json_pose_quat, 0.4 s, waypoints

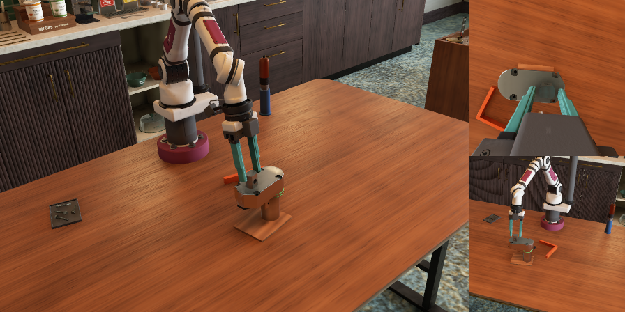R 477 -99 172, 17 3 -98, 18 -98 0, 41. Camera 1208 -676 737, -70 52 -49, 61 79 -5
{"arm": {"position": [0.477, -0.099, 0.172], "rotation": [0.007, -0.992, -0.089, -0.088], "gripper": 0.041}}

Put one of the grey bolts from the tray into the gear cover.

{"arm": {"position": [0.471, -0.102, 0.204], "rotation": [0.007, -0.993, -0.078, -0.087]}}
